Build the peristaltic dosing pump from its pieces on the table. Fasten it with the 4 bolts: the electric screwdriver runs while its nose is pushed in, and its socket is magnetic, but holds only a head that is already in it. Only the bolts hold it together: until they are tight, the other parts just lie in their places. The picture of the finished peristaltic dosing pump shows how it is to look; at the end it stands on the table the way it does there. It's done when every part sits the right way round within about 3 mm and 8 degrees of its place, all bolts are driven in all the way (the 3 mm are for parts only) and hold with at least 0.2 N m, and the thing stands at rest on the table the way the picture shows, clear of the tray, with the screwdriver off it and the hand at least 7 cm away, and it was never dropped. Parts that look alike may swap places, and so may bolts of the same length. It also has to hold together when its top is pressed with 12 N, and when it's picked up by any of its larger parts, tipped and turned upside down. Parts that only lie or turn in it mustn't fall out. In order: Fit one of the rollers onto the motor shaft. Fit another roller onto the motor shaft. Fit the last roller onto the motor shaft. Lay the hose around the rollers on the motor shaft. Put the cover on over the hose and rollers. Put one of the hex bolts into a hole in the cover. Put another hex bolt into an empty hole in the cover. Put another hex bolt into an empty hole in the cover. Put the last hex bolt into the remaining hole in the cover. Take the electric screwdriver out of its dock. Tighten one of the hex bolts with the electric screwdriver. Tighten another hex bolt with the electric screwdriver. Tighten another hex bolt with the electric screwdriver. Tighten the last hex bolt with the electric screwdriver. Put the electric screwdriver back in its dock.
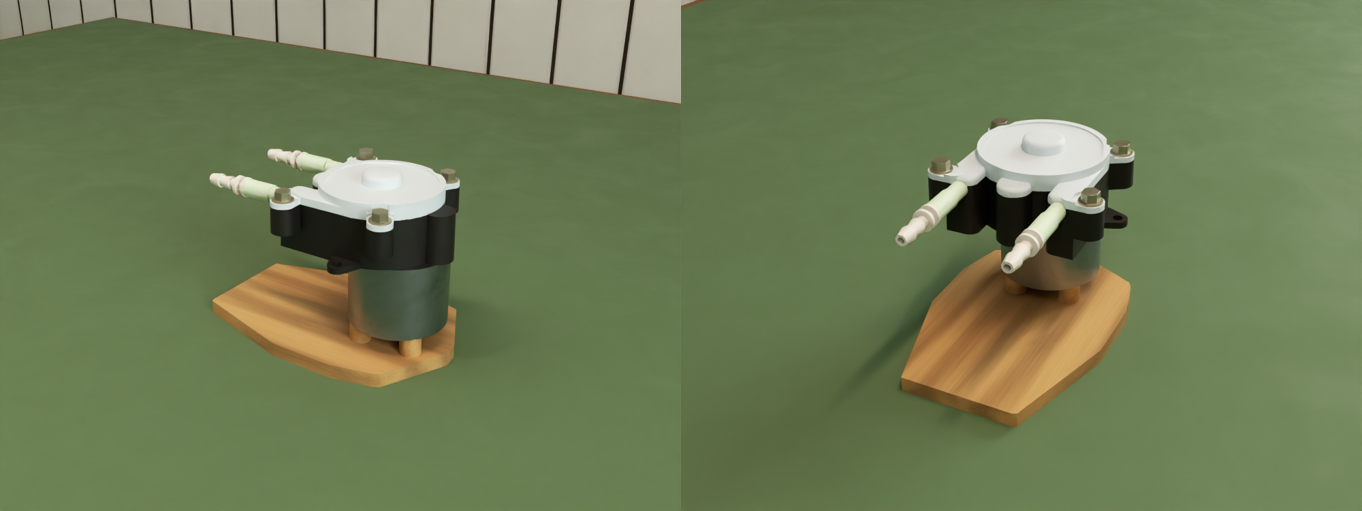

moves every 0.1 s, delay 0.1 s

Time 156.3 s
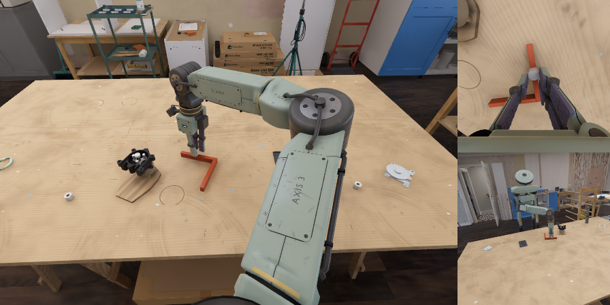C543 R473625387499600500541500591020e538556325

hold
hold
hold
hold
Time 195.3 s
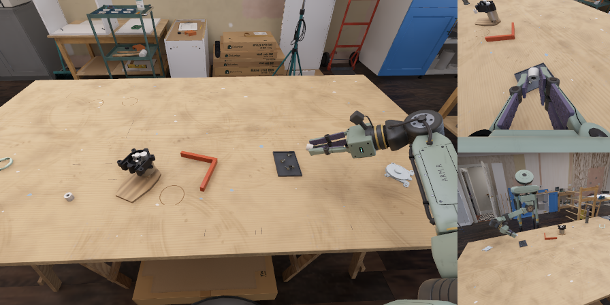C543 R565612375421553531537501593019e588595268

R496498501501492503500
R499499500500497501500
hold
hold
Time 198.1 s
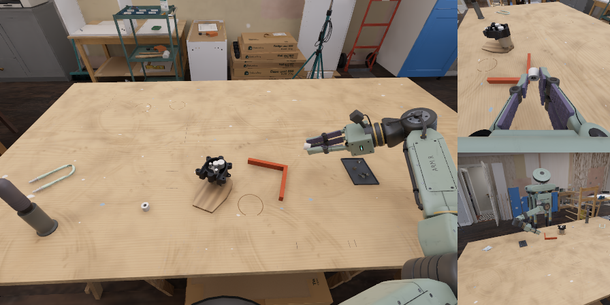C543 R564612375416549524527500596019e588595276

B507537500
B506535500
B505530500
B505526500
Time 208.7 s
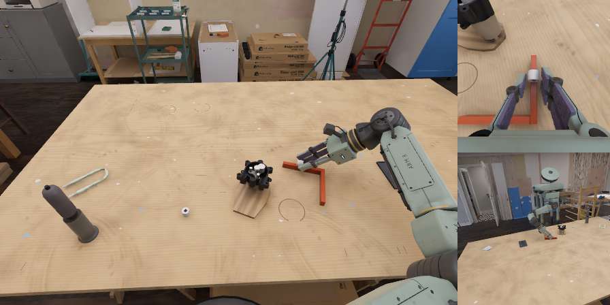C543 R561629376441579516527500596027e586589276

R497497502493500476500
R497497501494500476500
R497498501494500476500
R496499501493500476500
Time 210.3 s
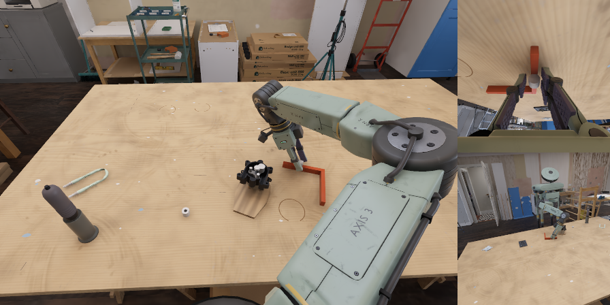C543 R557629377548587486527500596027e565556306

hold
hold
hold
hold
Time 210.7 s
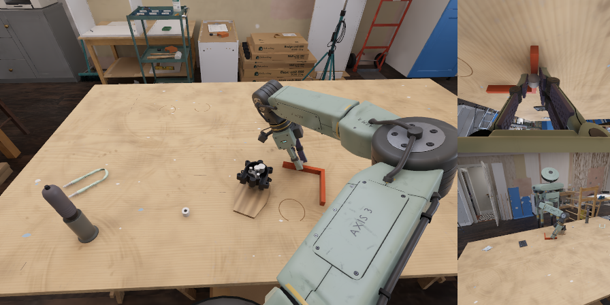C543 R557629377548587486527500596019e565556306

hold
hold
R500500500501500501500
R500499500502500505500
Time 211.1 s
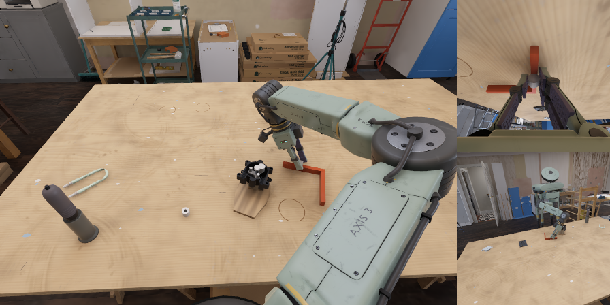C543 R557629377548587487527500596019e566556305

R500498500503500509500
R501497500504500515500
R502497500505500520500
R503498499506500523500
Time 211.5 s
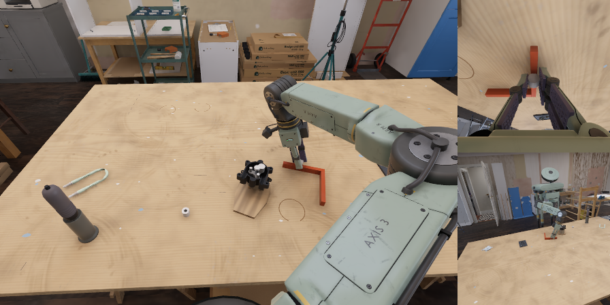C543 R557628377533594491527500596019e570557301

R502499499507500524500
R502499499507500524500
R502499499507500524500
R502499499507500524500
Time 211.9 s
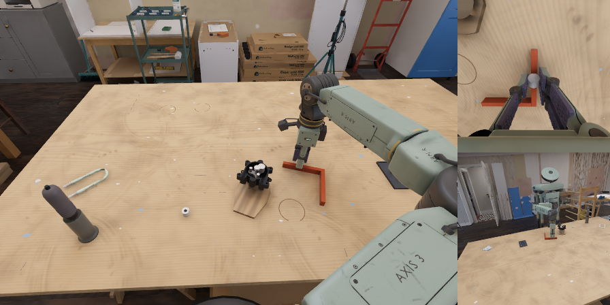C543 R558627377498600500527500596019e579563290

R502500499507500523500
R502501499507500523500
R502502499507500524500
R502502500507500524500
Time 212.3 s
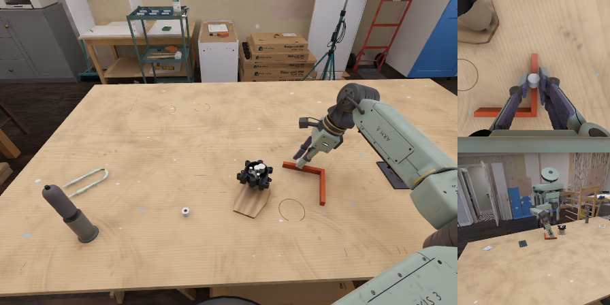C543 R558627376464593510527500596019e585575281

R502502500507500525500
R501502500507500524500
R501503499507500523500
R501503499506500522500
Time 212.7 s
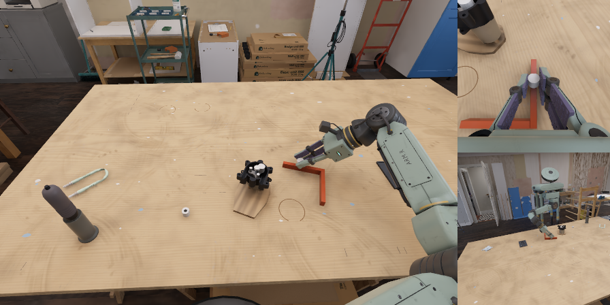C543 R559628376431570519527500596019e586594276

R501503500506500521500
R500502500504500515500
R500502500503500509500
R500500500501500504500
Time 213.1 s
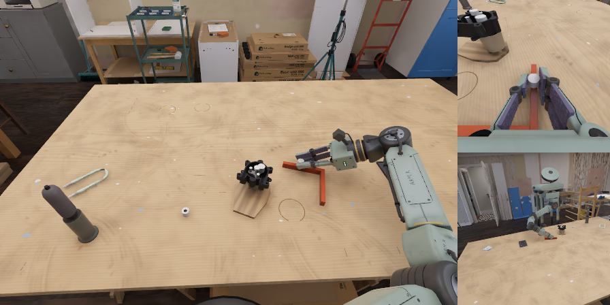C543 R560629376418552523527500596019e584602275

hold
hold
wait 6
R500501500
R500502500
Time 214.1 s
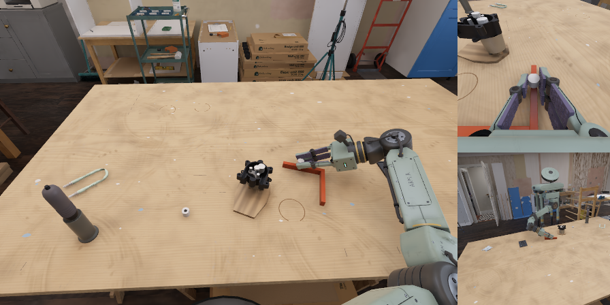C543 R560629376416550523527500596019e583603276

R500502500
R500502500
R500503500
R500503500
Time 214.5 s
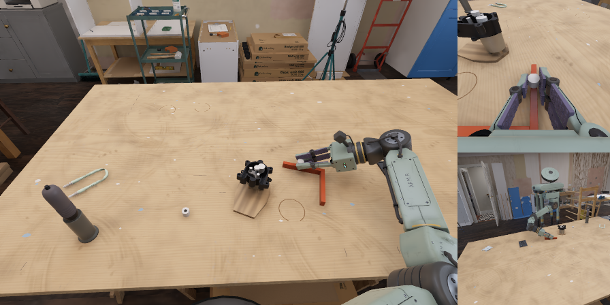C543 R560630376416550523527500596019e583604276

R500500500
hold
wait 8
R500500500500500500514
R500500501500500500510
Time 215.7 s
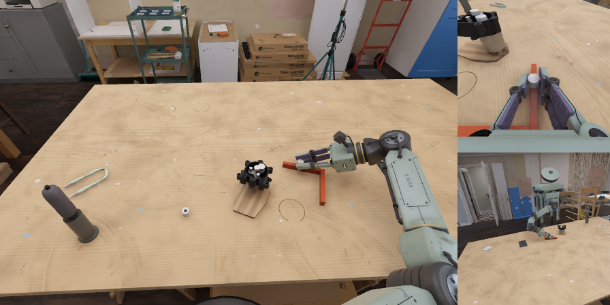C543 R560630376416550523527500596019e583604276

hold
R500500500
hold
R501500500499500497500
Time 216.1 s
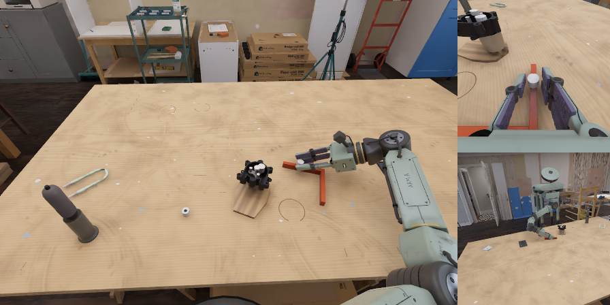C543 R560630376416550523527500596029e583604276

R501499500498500492500
R501497499496500485500
R501497499494500480500
R501496500493500476500
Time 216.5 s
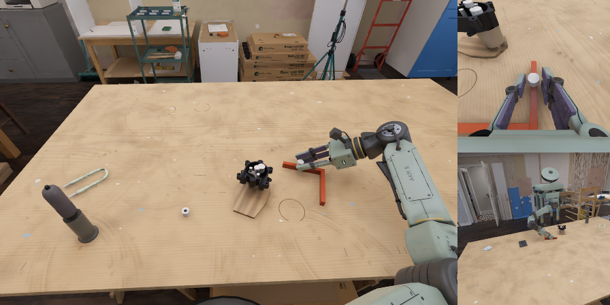C543 R560629376425563521527500596029e584599275

R501496500493500475500
R500496500492500474500
R500496500492500474500
R499495501493501475500
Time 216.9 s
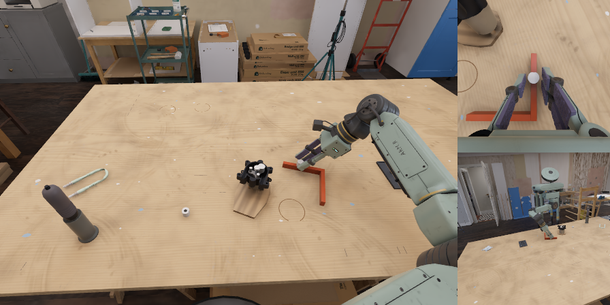C543 R560628376458590511527500596029e586580279

R498495501493503476500
R498496500492506478500
R498496499492508480500
R498497499495508485500
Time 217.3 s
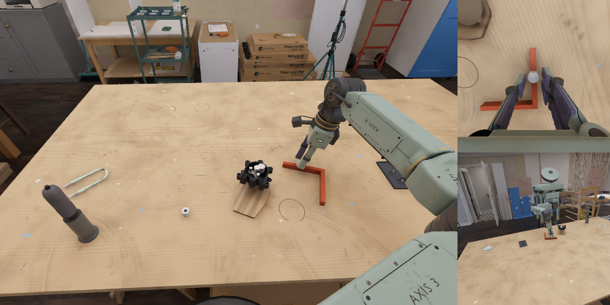C543 R560626376487599504533501594029e583569284

R499498500497506491500
R500499500498503496500
R500499500
hold
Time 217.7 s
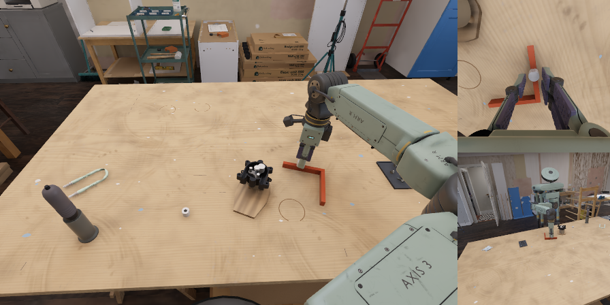C543 R559625376499600500540500592029e580563288

hold
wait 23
R501501500
R502501500500501500500
R502501499
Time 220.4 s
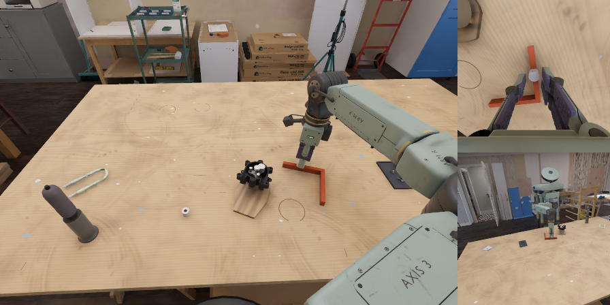C543 R559625376499600500540500592029e580563288

R501501499500501500500
hold
hold
R500500500500500500481
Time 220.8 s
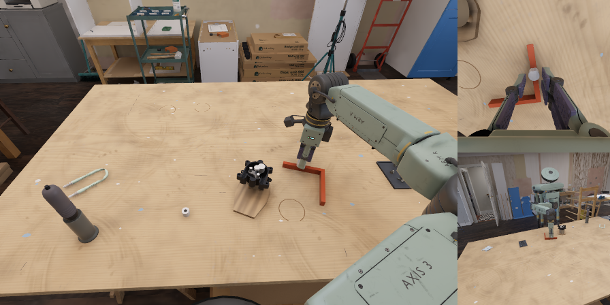C543 R560626376499600500541500591029e580563287

hold
hold
hold
hold
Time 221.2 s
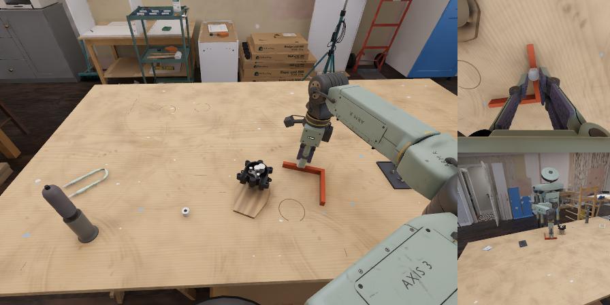C543 R560626376499600500541500591020e580563287

hold
hold
hold
hold
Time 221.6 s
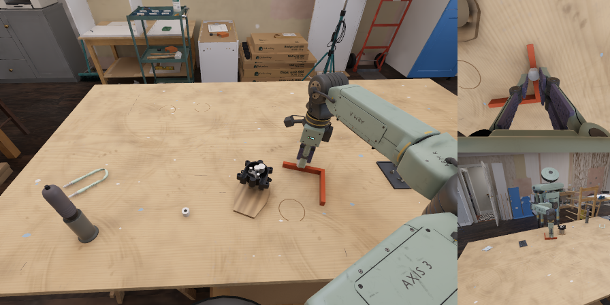C543 R560626376499600500541500591019e580563287

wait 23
R500497500
R500494500
R498488499500502500500
R495482496500505500500
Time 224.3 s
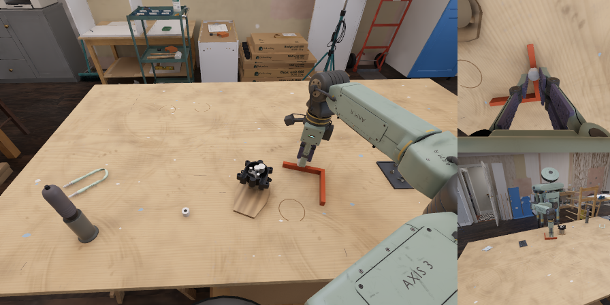C543 R560624376499600500541500591019e580563287

R488475492500510500500
R481470489500515500500
R475469485499521500500
R469469481499526500500
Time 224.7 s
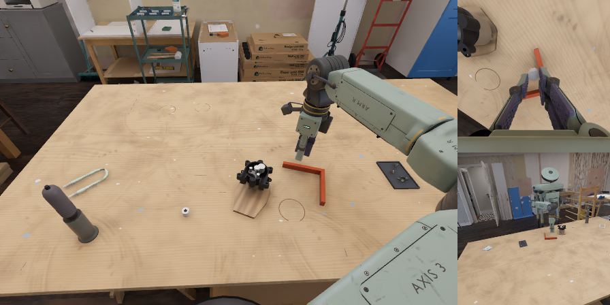C543 R553613372500600501557500582019e580557285

R466474478500529500500
R463477476500532501500e499485490
R462483475499533501500e500492493
R459488473499534501500e501499497
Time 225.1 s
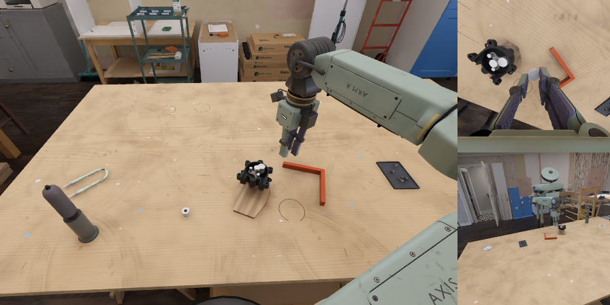C543 R539602362500600501587500550019e579547281

R461495475499531500500e500500499
R467502479499527501500e500502501
R475509484499520501500e503511504
R484513490500513501500
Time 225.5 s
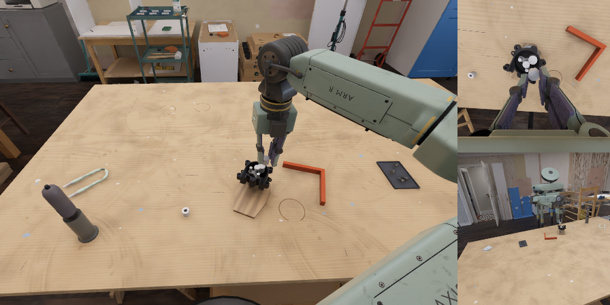C543 R523601351500600500600500507019e579548281

R492512495500507500500e503510503
R497509498
R499505500
hold
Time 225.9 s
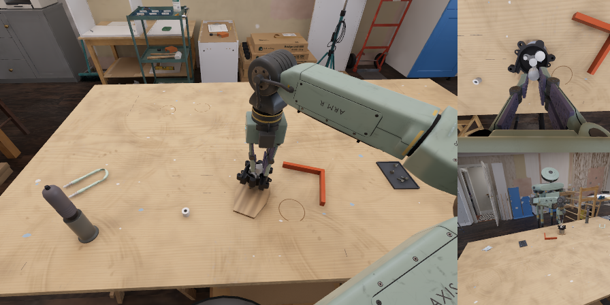C543 R521605350500600500600500500019e580551281

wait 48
R501501500
R501502500
R501504500
R501505500
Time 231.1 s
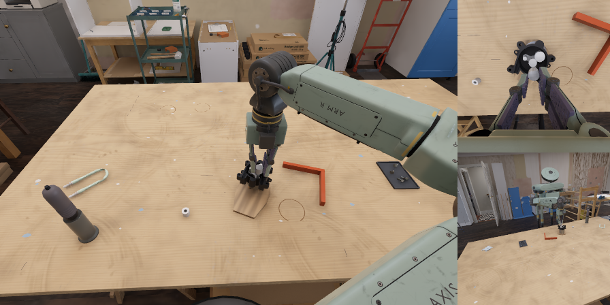C543 R521606350500600500600500501019e580551281

R500504500
R500503501
R500503501
R501504500
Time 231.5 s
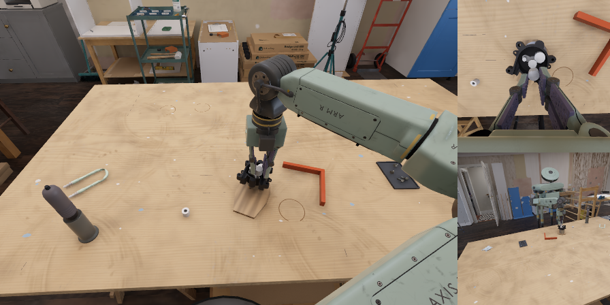C543 R521608350500600500600500501019e580552282

R500504500
R500503500
R500503500
R500504500
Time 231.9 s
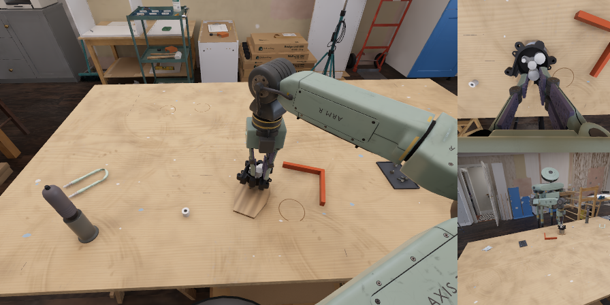C543 R521609350500600500600500501019e580552282

R500505500
R500505500
R500505500
R500504500
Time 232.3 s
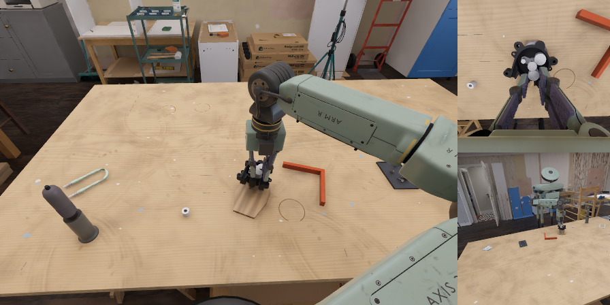C543 R521611350500600500600500501019e580553282

R500504500
hold
R500502500
hold
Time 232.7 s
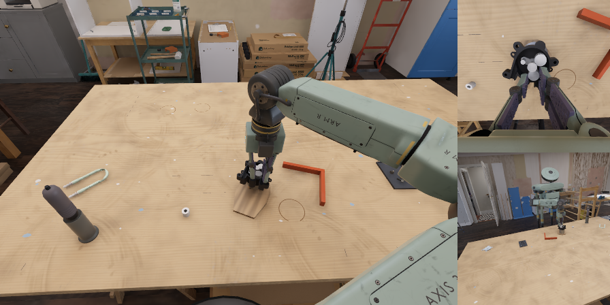C543 R521612350500600500600500501019e580554282

hold
R500500500
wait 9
R500500500500500500515
R501500500500500500504
hold
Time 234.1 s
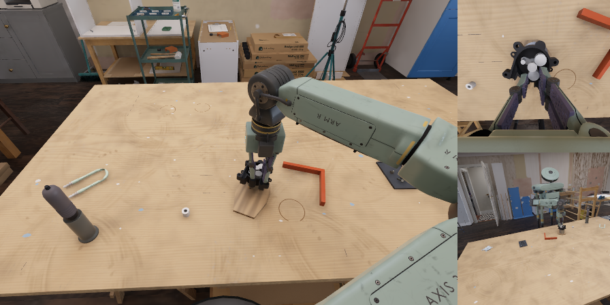C543 R521612350500600500600500501022e580554282

hold
hold
hold
hold
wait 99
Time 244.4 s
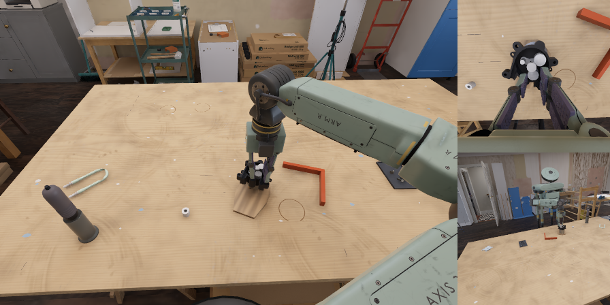C543 R521612350500600500600500501024e581554282

R500499500
R500496500
R498490499500498500500
R494485498499496500500
R486483496497491500500
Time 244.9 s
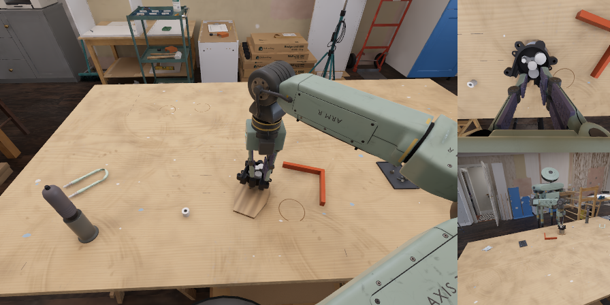C543 R521609350500600500600500502024e580553282

R477484494494485499500
R468489491491478498506
R460495489489472497500
R455501488488468496500
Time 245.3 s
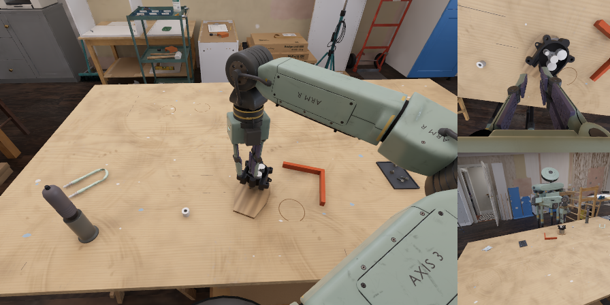C543 R509603346503599490596500528027e575550289

R454506488488467494500
R453510488489467493500
R453514489491468492500
R455518490492469491500
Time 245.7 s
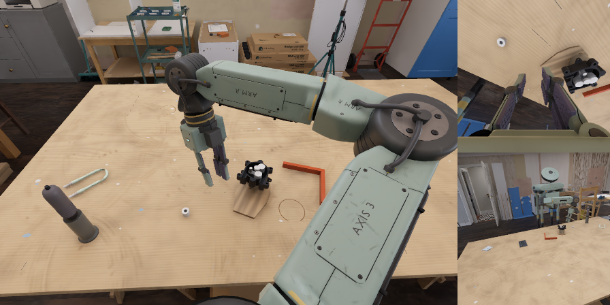C543 R490606341520596479572500570030e559549308

R455522490493469491500e444500537
R461524491495472491500e447494527
R469525491496476492500
R479524492497482494500
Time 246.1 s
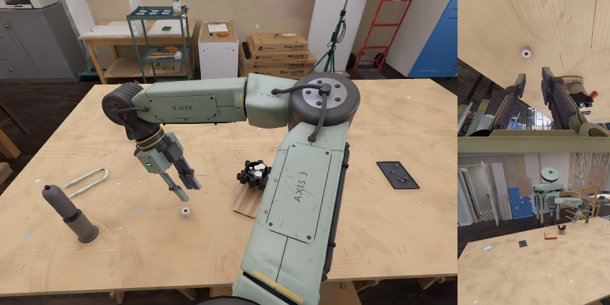C543 R471617336544589485531500595030e531549326

R488523494499488497500
R496518496500494499500
R502512498500498500500
R503507499
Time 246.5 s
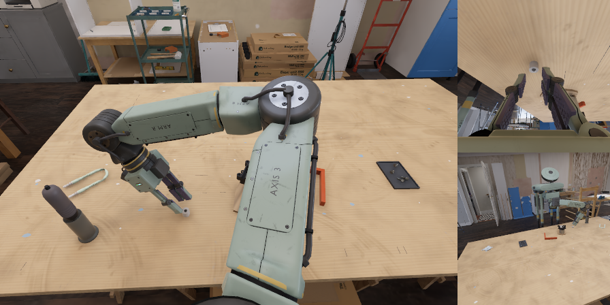C543 R468625334549587490520501598030e526552329

R502502500500500500500
hold
hold
R500500500
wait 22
R500502500
R501504500
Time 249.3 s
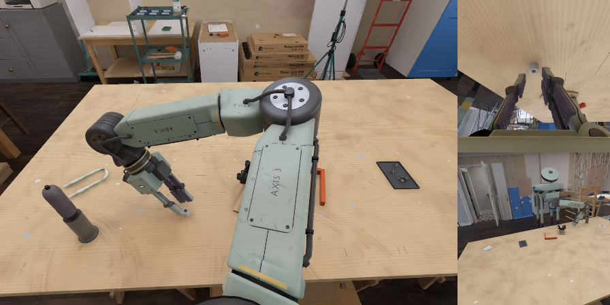C543 R469626334549587490520501598030e527553329

R502506500500499500500
R502508499
R502509499500499500500
R503509499
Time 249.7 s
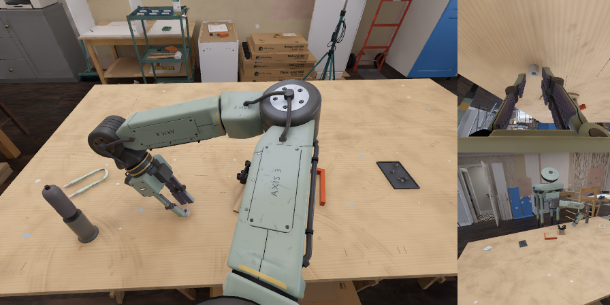C543 R470628334549587490519501598030e527554329

R504507499
R503505499
R501503500
hold
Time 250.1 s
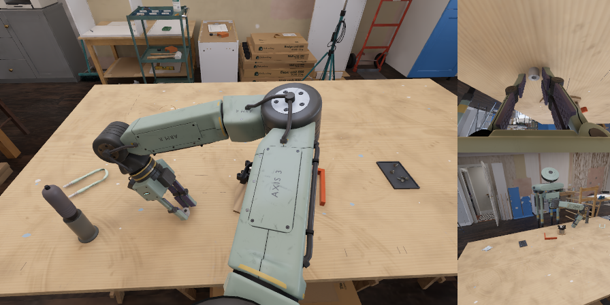C543 R471631333549587490519501598030e528556329

R500500500500500500480
hold
hold
hold
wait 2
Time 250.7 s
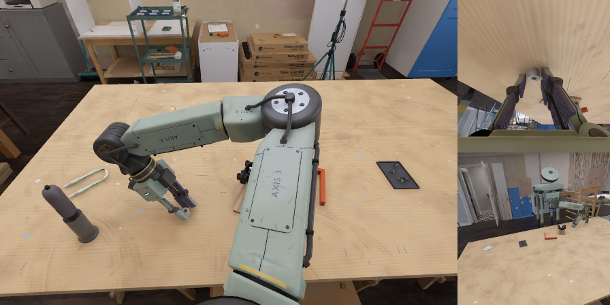C543 R471631333549587490519501598020e528556329

hold
hold
hold
hold
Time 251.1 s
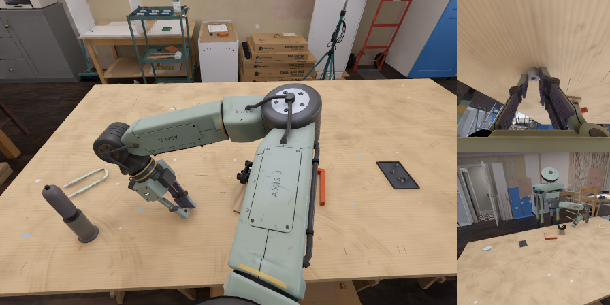C543 R471631333549587490519501598019e528556329

hold
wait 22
R500499500
R500495500
R502489502500500501500
